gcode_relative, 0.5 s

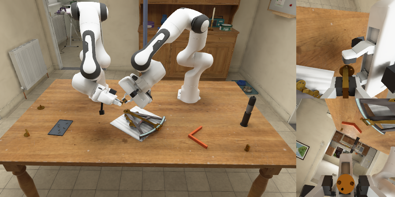R 486 -131 227, 17 89 -42, -90 -3 -44, 37. L 478 -100 244, 31 -75 -59, -28 -67 69, 7. Camera 1387 28 822, -85 0 -53, -1 100 1

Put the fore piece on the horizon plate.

T1 G91 G1 X-10.3 Y-56.8 Z26.5 A-0.1 B5.3 C-6.2 S50.3
T2 G91 G1 X-12.3 Y15.2 Z5.2 A2.2 B-1.5 C-3.8 S3.9
